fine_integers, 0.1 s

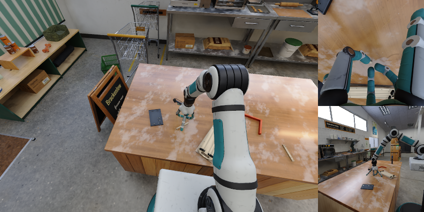R 605 96 59, 0 0 -100, 15 -99 0, 18, tips 0 -17 133, 112 -36 130, 10 14 132, -10 14 133, -112 -37 129. Base. Camera 18 199 900, 61 9 -78, 15 -99 0
60518,9622,5874,31282,2432,-30,1767,0,-1696,13288,11229,-3647,12973,968,1360,13240,-980,1372,13263,-11246,-3651,12943,0,0,0

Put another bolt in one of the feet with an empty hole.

61467,14810,5659,31300,2567,-23,1777,0,-1666,13236,11265,-3663,12938,956,1354,13244,-962,1371,13280,-11247,-3647,12944,-5,-22,0
